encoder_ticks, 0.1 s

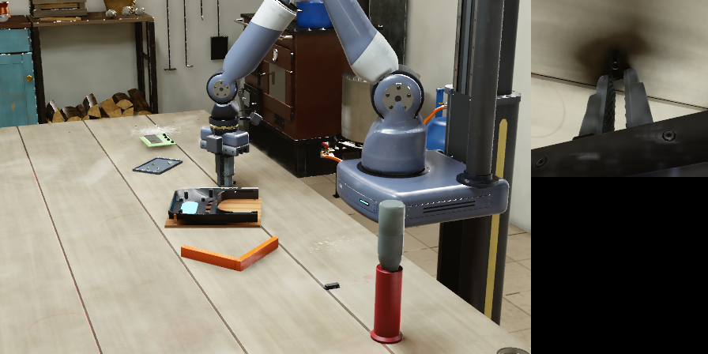R joints 26 39 104 0 36 -56, 407 -167 14, 1 0 -100, -50 87 0, 12. Torso joints 430. Base. Camera 966 1583 604, -34 -89 -30, -94 35 -1
2341,2497,3232,2046,2460,1416,12,430,0,0,2048

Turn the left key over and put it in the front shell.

2341,2497,3233,2046,2459,1415,20,430,0,0,2048
